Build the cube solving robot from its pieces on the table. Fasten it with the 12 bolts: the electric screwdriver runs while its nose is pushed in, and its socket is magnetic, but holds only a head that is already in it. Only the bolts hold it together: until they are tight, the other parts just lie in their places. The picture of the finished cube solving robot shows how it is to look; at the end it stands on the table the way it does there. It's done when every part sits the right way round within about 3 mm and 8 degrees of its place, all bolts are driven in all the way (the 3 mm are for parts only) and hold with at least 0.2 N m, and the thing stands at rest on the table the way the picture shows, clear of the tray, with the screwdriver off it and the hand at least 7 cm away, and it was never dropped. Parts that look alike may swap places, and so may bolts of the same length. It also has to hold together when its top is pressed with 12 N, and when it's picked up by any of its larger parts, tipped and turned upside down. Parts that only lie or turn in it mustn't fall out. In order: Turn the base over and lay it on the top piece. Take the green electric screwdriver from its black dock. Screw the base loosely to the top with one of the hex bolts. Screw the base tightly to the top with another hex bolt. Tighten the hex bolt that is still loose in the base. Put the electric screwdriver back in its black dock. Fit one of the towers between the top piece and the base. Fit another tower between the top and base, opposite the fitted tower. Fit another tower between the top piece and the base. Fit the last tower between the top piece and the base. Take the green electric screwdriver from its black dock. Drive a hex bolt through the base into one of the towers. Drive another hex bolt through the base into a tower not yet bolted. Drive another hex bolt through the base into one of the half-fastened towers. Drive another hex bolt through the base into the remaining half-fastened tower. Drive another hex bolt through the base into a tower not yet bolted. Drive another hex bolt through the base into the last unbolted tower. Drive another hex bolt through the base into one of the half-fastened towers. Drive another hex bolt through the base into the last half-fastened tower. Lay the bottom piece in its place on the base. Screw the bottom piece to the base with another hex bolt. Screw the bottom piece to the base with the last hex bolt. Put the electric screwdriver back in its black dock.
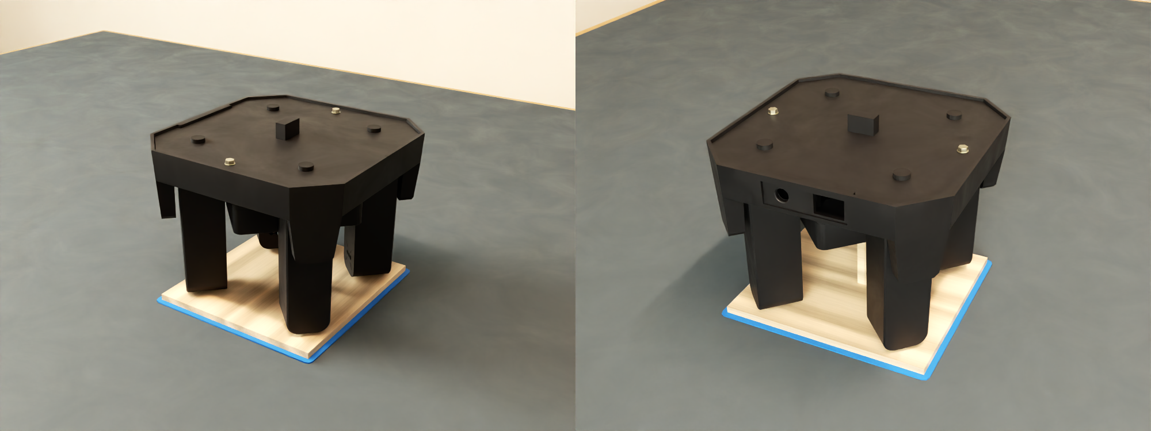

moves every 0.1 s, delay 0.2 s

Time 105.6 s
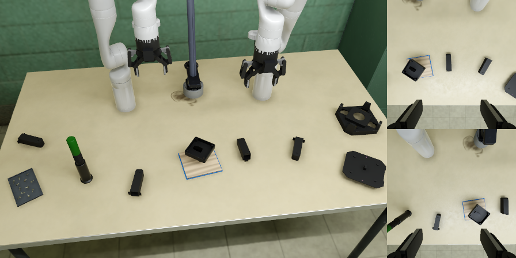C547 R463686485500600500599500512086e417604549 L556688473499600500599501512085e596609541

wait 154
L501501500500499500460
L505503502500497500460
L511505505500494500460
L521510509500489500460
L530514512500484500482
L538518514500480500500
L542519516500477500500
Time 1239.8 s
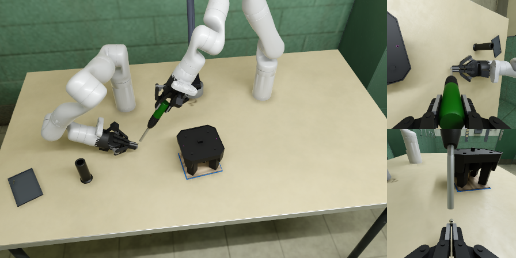C547 R439769476588547511512501401002e418672450 L471719479450586495414450489031e534618550

L497502500
L498502500
L499502500
L499502500
hold
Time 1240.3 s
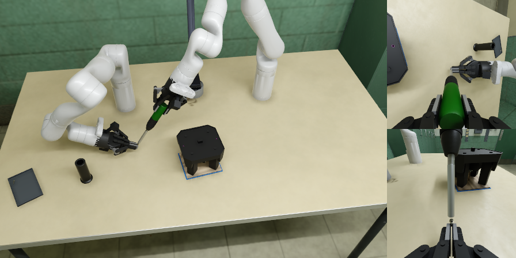C547 R439769476588547511512501401002e418672450 L469722479450586495414450489031e533619549

L499501500
hold
hold
R500499500 L499499500
L499500500
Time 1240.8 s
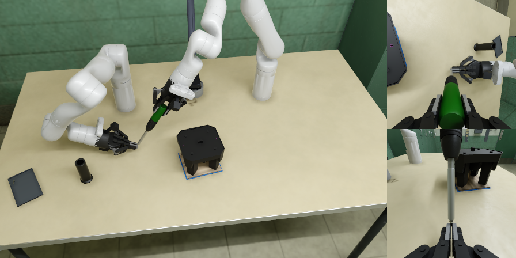C547 R439769476588547511512501401002e418672450 L469723479450586495414450489031e532619549

hold
L499501500
hold
hold
hold
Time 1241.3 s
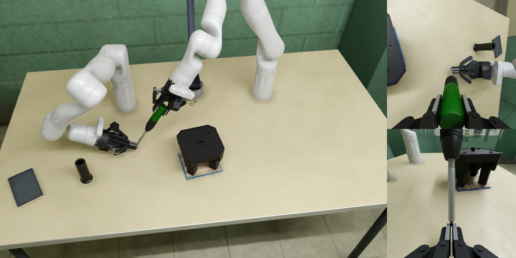C547 R439769476587547511512501401002e418672450 L468723479449586495415449489031e532619549

hold
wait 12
R500499500499500501500
R500499500499500505500
R499498499499500509500
R499498499499500512500 L499500500
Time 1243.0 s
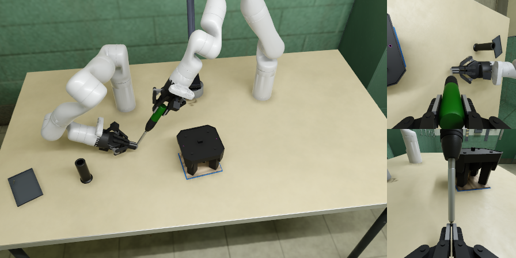C547 R439769476587548511512500401002e418672450 L468723479449586495414449489031e532619549

R499497499499500514500
R499497500498500516500 L498499500
R499497499498500515500 L499500500499502500500
R499498499 L499500500496507500500
R499499500500500502500 L499501501493512500500
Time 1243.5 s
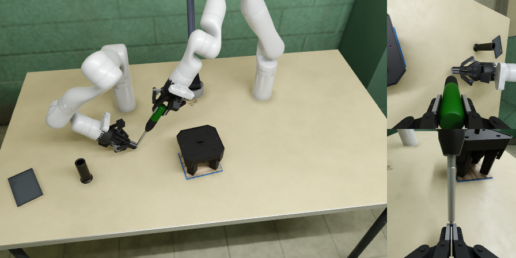C547 R439768475574567509512500401002e433658458 L468723479450586495414450489031e532619549

L499501500490518499500
L500501500487523499500e502500497
L501500499487524499500
L500500500487524499500
L500499500486524498500
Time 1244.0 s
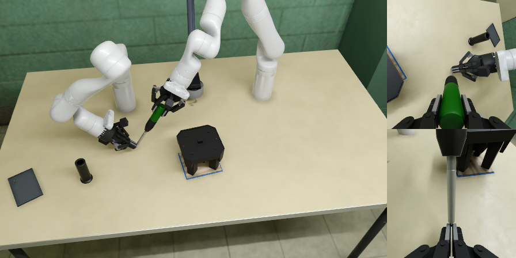C547 R438768475569572508512500401002e438654461 L468723479450586495415452520031e533619548

L500499500486524498500
L501500499487524499500
R500499500 L501500499487523499500
L500499500489520499500
L499499500492515499500e500500501
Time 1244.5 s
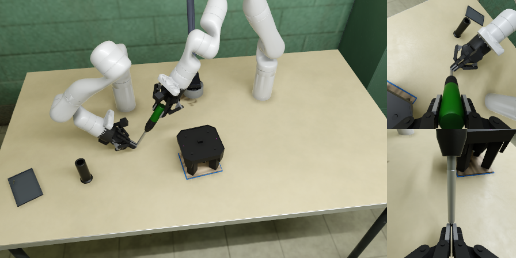C547 R438768475568572508512500401002e438654461 L468723478450587495433465566031e536618546

L500500500496507500500
hold
hold
hold
hold
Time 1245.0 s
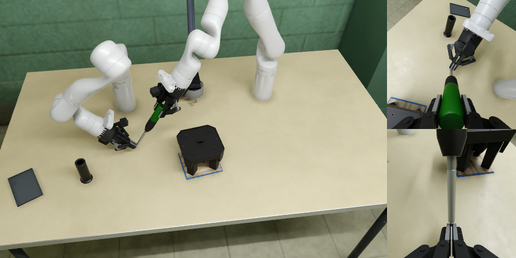C547 R438768475568573508512500401002e438653461 L468723478450587495449476582031e537617546

hold
hold
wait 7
L500499500500501500500
hold
L500500500500500500500
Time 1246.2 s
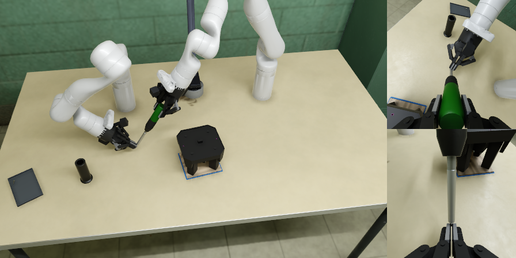C547 R438768475568573508512500401002e438654461 L468723478451587495449476582031e536618546

L500500500
hold
hold
hold
hold
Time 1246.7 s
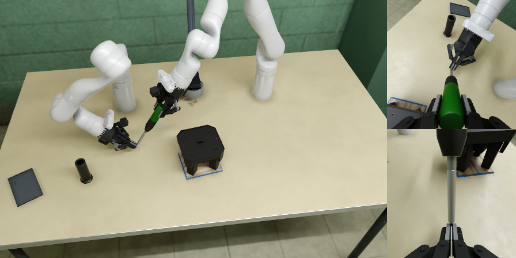C547 R438768475568573508512500401002e438653461 L468723478451587495449476583031e536618546

hold
hold
hold
R500500500500500500514
R500500500500500500504 L500499500
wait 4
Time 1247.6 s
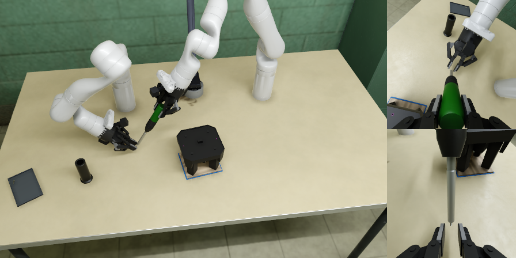C547 R438768475568573508512500401019e438653461 L468723478451587495449476583031e536618546

hold
hold
hold
hold
hold
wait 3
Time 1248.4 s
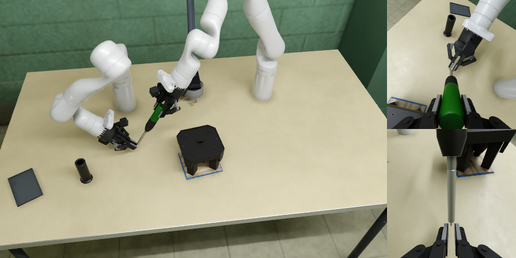C547 R438768475568572508512500401010e438653461 L468723478451587495449476583031e536618546

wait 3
L501499500
L502498500
L502496500
L503494500
L504492501
L504492501
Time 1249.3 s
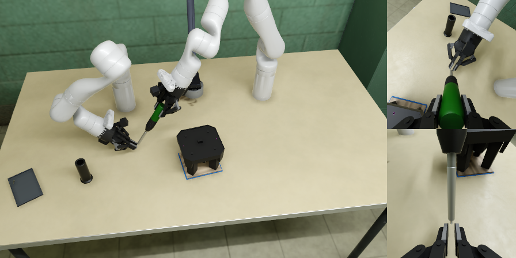C547 R438768475568572508512500401010e438654461 L469722478451587495449476583031e537617546

L504493501
L503495500
L502495499
hold
hold
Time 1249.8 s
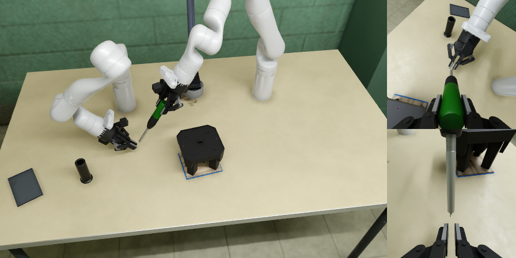C547 R438768475568572508512500401010e438654461 L470719479451587495449476583031e539616547

hold
hold
hold
hold
hold
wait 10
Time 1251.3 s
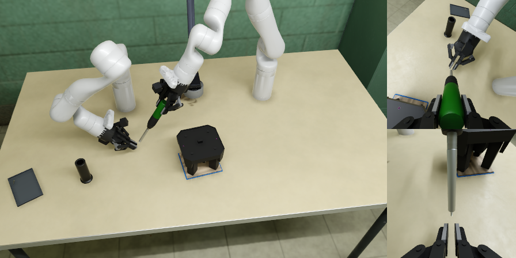C547 R438768475568573508512500401010e438653461 L470719479451587495449476583031e539616547

hold
hold
hold
hold
hold
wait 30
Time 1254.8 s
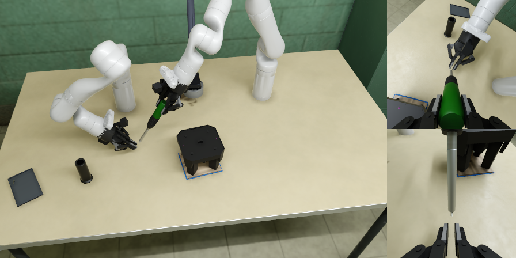C547 R438768475568572508512500401010e438653461 L470719479451587495449476583031e539616547

hold
hold
hold
hold
hold
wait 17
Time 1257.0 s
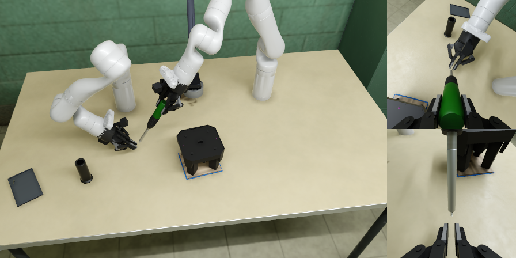C547 R438768475568572508512500401010e438653461 L470719479451587495449476583031e539616547

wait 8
R499498500 L502496500
R498495499501500500503 L504492500
R493489498500499501503e501493505 L509484499500497499500
R487482498500496502503 L514478499501493497500
R482480496500494503497 L517473498501489495500e508493518
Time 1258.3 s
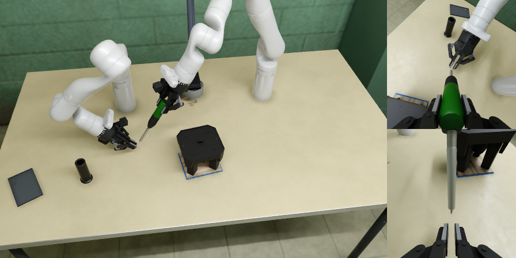C547 R438767475568572508511500401010e438653462 L471718479451587495449476583031e540615547

R479484494499492504500 L518473495501486494500
R478487494499490505500 L518472495502486494500
R475488493498488507500e505493507 L519472494502485493500e500499511
R469489491497485509500 L523473494503483492500
R464491491497482510500 L526474494504482492500
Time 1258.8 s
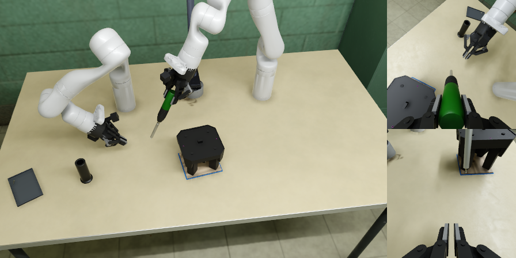C547 R428758473562577515523500403008e438646467 L480705477461591488431479570031e544612555

R459492489496479511500e503497503 L532472492505479492500
R456493487495478511500 L537470490507476490500
R454494485493477511500 L541473488508474490500
R451496484492476511500e499496503 L544480487509474491500e484510482
R449498483490475511500 L545488488509475492500
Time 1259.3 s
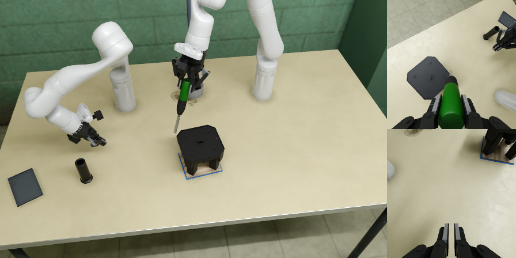C547 R408753467540588526554500416008e440643470 L496690474480597486409487539031e542613557

R446499482489474511500 L544496490509476493500
R447500482488475510500e489493504 L537503493508481494500
R451501484488476508500 L526508494506487496500
R451503485488476507500e471481514 L514510496503492498500
R448505483486475506500e453473523 L507509498
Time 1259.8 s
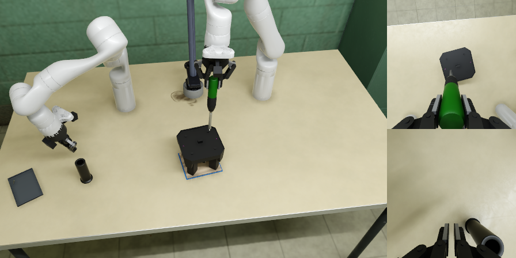C547 R381752457512597519586499449008e435639471 L518684469497600498400497495031e537617546

R448506483485475504500e443474526 L503504499
R453508485485477503500e440479528
R459508487486479502500e442485528
R465507489488482501500e446491525
R469506489489484500500
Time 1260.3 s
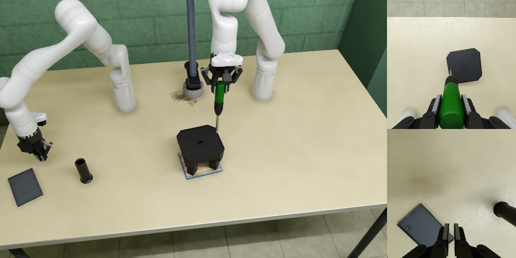C547 R355755448501600498600499491008e410629481 L522688468499600500401499488031e536618544

R471507489490485499500
R472510490490485499500
R473513490490485498500
R473515489491485497500
R475518490491486497500
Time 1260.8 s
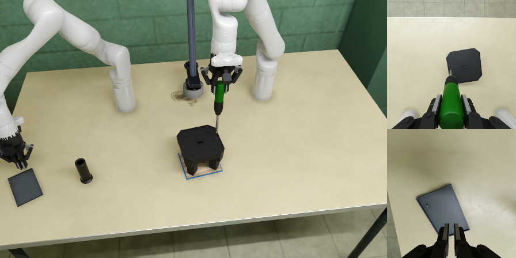C547 R338759441505598480597500522008e386630488 L522688468499600500401499488031e536618544

R478520491492487497500
R486522494494491498500
R493520497496495498500
R498516499
R498510501
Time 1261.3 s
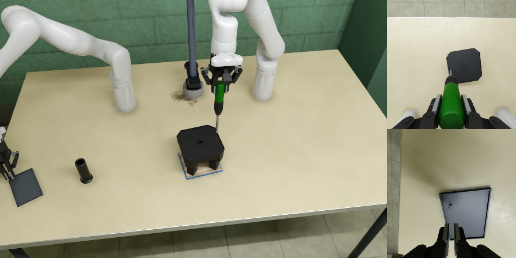C547 R326768436515594470589500545008e365641489 L522688468499600500401499488031e536618544

R501505499
R500502500 L500499500501500500500
hold
hold
hold
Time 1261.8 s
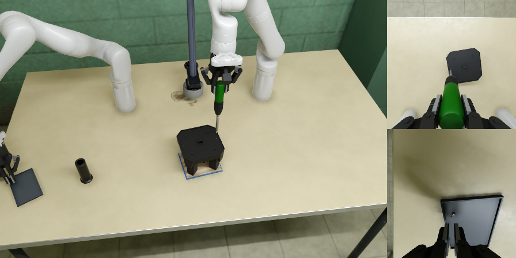C547 R325773436517593468588500547008e362644489 L522688468499600501401499488031e536618544

hold
hold
hold
hold
hold
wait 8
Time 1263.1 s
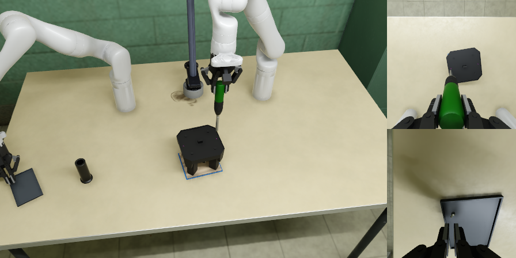C547 R325773436517593468588500547008e362644489 L522688468499600501401499488031e536618544

hold
hold
hold
hold
hold
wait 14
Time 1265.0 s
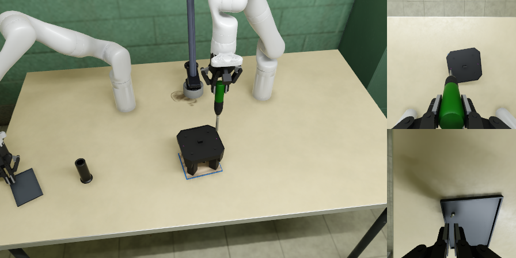C547 R325773436517593468588500547008e362644489 L522688468499600501401499488031e536618544

hold
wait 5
R500500500500500500505
R500500501 L500501500
R500501502 L500504500
R500503503 L500508500
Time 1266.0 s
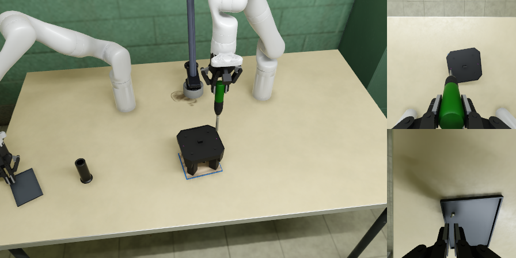C547 R325773436517593468588500547008e362644489 L522688468499600501401499488031e536618544

R499504504 L500511500
R499506504 L500512500
R499506503 L500512500
R501504501 L500509500
R500502501 L500505500e496502502
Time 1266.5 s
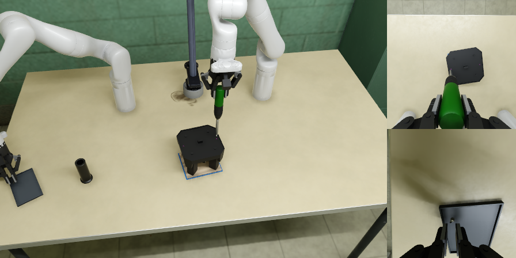C547 R324775437517593468588500547013e361644490 L522693468499600501401499488031e535619544

R500501500 L500502500
L500502500
L500502500
L500501500
hold
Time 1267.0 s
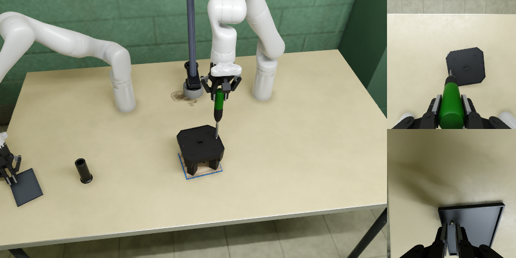C547 R325775437517593468588500547013e360645490 L522696468499600501401499488031e534619544

hold
R500501500500500500495
L500500500
hold
R500501500500500500504
hold
L500500500
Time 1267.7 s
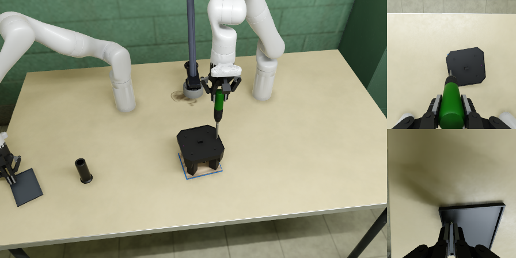C547 R324775437516593468588500547005e360645490 L522697468499600501401499488031e534619544

hold
R501500501 L500501500
R502500501e498499503 L500501500
R502500502 L500501500
R502500502
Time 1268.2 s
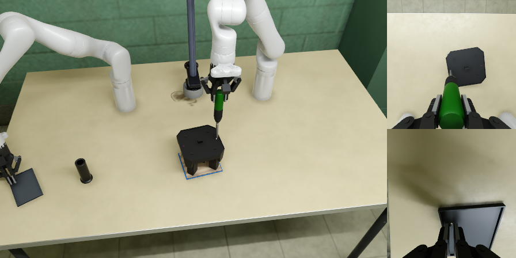C547 R325776438517593468588500547007e360645490 L522697468499600501401499488031e534619545

R502500502
R502500501
R502501501
R502501501
hold
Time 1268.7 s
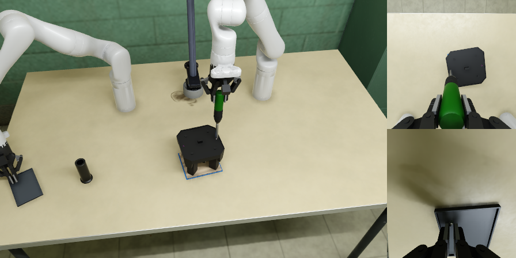C547 R326776439516593468588500547006e360644491 L522698468499600501401499488031e534619545

R500501501500500500507
hold
R500500500
hold
hold
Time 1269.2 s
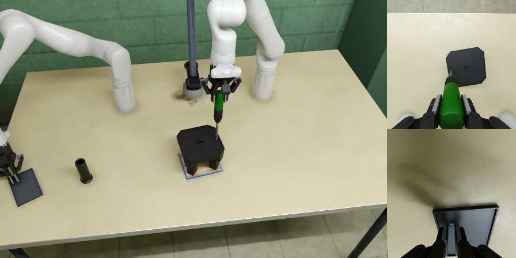C547 R326776439516593468588500547014e360644491 L522698468499600501401499488031e534619545

hold
R500500500
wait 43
R500499500
R500497500 L500500500
R500494499500501500496
R500492499500504500500 L500501500
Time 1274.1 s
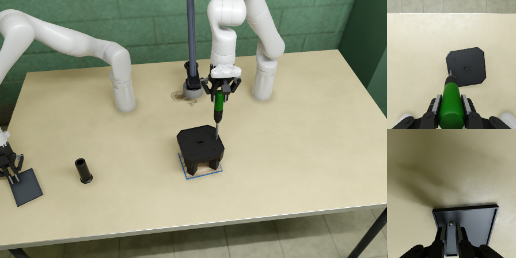C547 R326776439516593468588500547014e360644491 L522698468499600501401499488031e534619545

R499492499500510500500
R498493498500519500505 L500501500
R498495497500526500500
R498498498500531500500
R497500498500532500500 L500501500
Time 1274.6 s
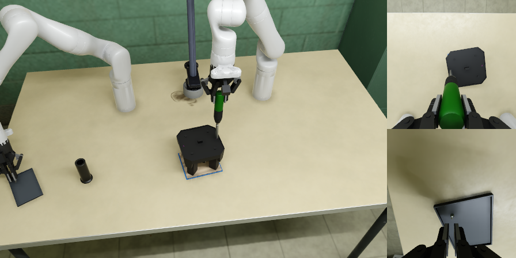C547 R326772438510593465596500527008e364640491 L522698468499600501401499488031e533619545

R498502498501529501500
R498501498501523501500
R499502499500516500500
R499502500500509500500
R501501500
